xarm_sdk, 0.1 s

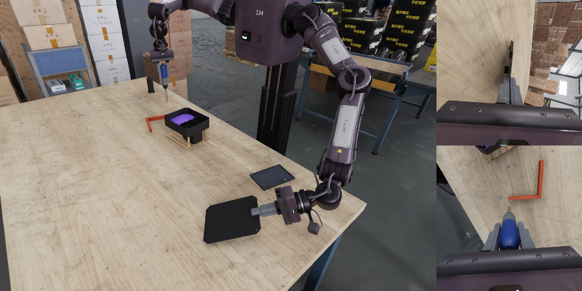R 389 -357 996, -1 0 -100, 97 -25 0, 30. L 557 473 824, 71 -61 -36, 28 -23 93, 0. Base. Camera 962 785 1394, -53 -64 -55, -78 63 1
right.set_servo_cartesian([389.0, -356.9, 996.3, -179.8, 0.2, 75.6])
right.set_gripper_position(232)
left.set_servo_cartesian([557.3, 472.5, 823.5, 111.4, 0.2, 49.5])
left.set_gripper_position(4)
base.move(0.0, 0.0, 0.0)

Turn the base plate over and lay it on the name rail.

right.set_servo_cartesian([389.6, -357.1, 1013.9, -179.8, 0.2, 75.5])
right.set_gripper_position(0)
left.set_servo_cartesian([557.1, 473.1, 841.2, 111.1, 0.1, 49.4])
left.set_gripper_position(0)
